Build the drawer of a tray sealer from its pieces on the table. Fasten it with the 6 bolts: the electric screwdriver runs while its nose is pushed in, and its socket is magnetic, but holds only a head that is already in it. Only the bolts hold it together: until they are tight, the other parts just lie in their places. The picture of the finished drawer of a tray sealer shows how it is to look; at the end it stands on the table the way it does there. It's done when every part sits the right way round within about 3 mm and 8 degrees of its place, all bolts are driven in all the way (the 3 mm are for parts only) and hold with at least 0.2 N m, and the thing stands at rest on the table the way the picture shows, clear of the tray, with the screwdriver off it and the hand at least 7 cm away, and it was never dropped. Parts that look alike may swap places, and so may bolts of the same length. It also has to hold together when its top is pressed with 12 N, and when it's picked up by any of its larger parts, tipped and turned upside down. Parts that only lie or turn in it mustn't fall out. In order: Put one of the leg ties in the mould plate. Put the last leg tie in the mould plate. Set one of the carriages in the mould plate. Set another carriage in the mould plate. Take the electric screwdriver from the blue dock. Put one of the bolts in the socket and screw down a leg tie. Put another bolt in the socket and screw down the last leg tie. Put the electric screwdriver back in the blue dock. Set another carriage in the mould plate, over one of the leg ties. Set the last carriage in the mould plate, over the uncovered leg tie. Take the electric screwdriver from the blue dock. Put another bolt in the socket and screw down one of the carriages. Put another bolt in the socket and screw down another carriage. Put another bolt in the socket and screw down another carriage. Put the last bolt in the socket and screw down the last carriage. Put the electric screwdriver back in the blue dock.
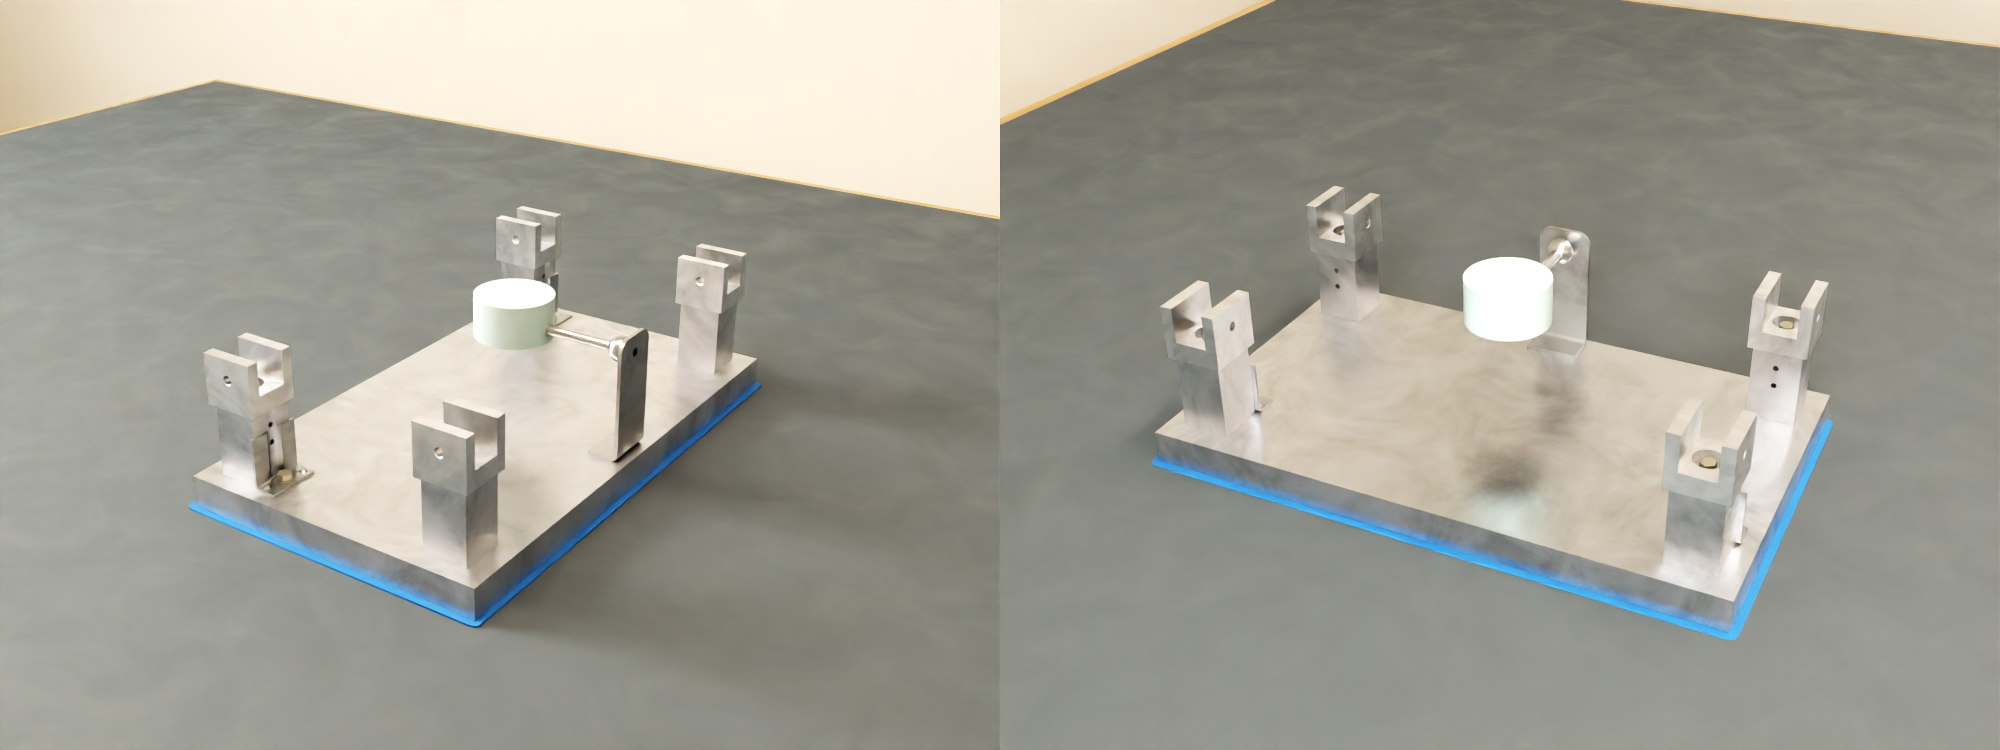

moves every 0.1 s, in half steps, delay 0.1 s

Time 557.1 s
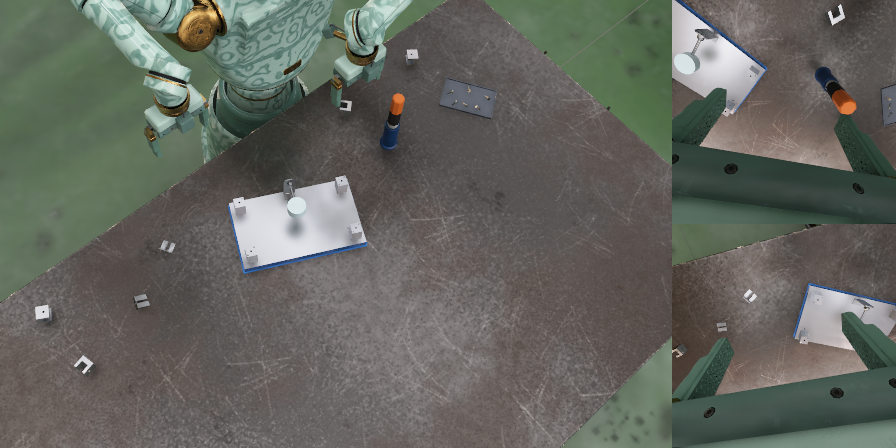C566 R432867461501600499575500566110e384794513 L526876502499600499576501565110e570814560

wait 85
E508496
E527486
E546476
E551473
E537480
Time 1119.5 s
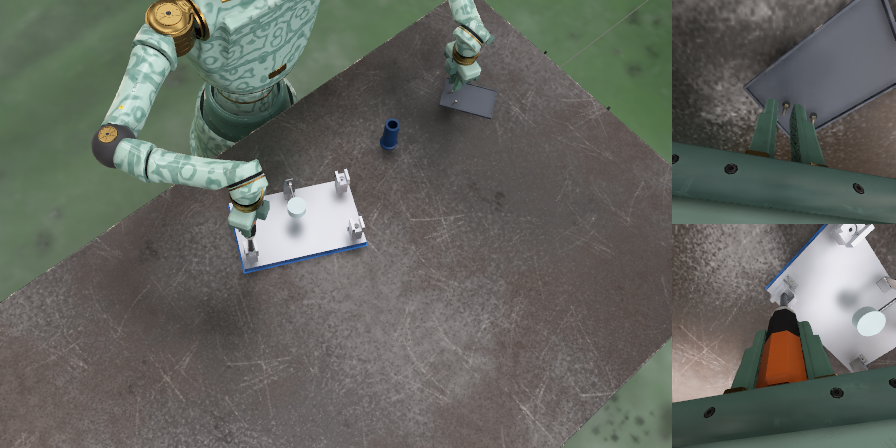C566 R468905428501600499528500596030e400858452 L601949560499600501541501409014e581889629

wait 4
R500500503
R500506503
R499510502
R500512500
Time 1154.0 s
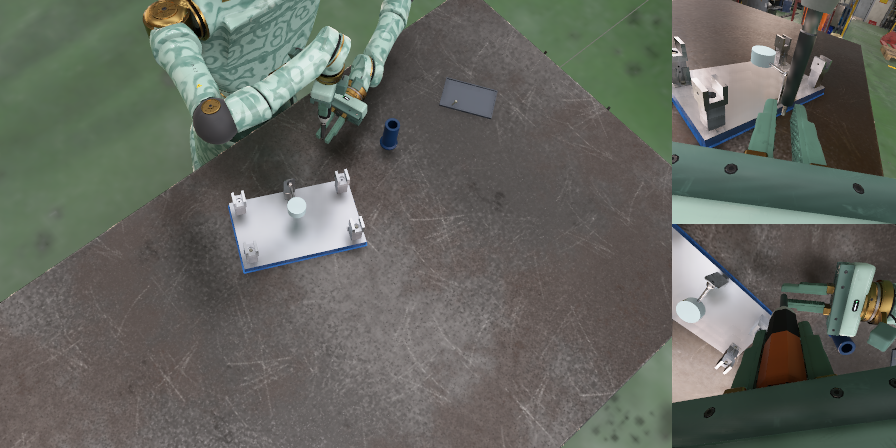C566 R510892500501600500528500596030e453839457 L509927499449519416414500552013e561918615

hold
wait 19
R500492500
R500486500
R505482491 L502500507
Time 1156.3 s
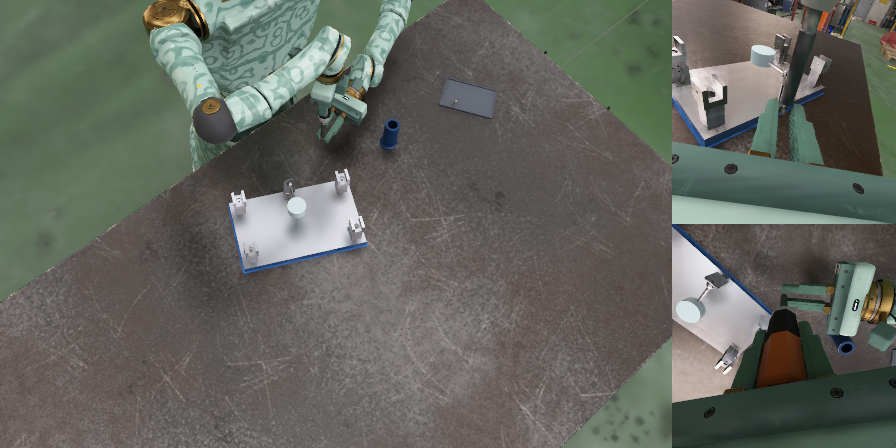C566 R510892500501600500528500596030e453839457 L509927499449519416414500552013e561918615

R512480476 L505500515
R522486458 L515504526506500502500
R532496441 L526508538513498509500
R537508432 L538512545525492516500
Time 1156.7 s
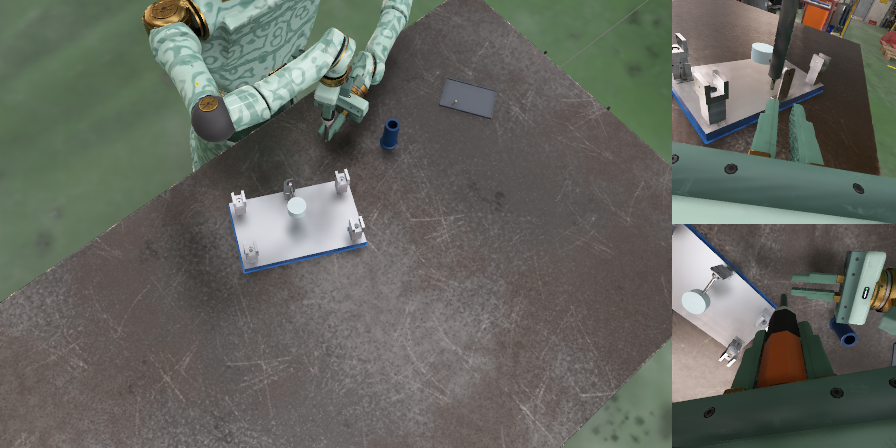C566 R513889495501600500528500596030e452838457 L510927502449520416414499552013e563916618

R538520427e507538495 L545512552539486525504e514474551
R532526438 L552514553552480531500
R523530454 L561518552563476537497
R515524473 L567522554567470541500
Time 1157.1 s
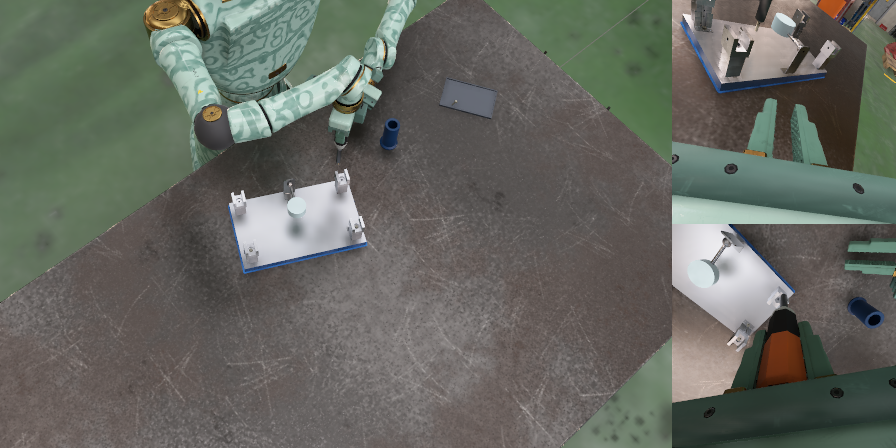C566 R520893481501600500528500596030e454845456 L520931513453534419413471539017e566910629

R506518490 L570522554567464541500
R501510498 L572520551565458537500
L574520549564454533500
L576520549563450530500
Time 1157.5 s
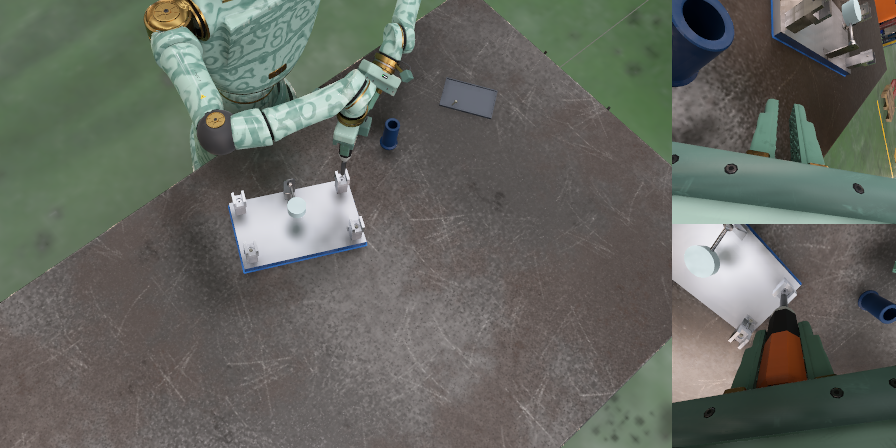C566 R523897477501600499528500596030e454849456 L537936526459561432425435487014e571900637

L582520549562446529504
L585520546560440525500
L584520540558438521497
L587518537554436517500
